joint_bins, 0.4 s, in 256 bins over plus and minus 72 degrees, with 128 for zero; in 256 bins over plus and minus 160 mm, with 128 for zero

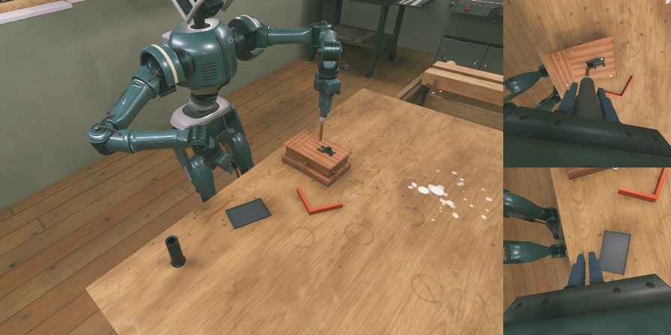R joints 42 68 -49 117 -86 74 -50, 383 -227 175, 0 46 -89, 100 0 0, 9. L joints 92 37 -83 91 -88 98 -64, 499 168 291, 0 -1 -100, 88 -48 0, 35. Torso joints 426. Base. Camera 1065 -764 905, -55 53 -65, 72 70 -5

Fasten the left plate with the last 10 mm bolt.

139 135 126 134 112 155 133 21 126 130 127 127 126 126 124 1 128 128 128 128
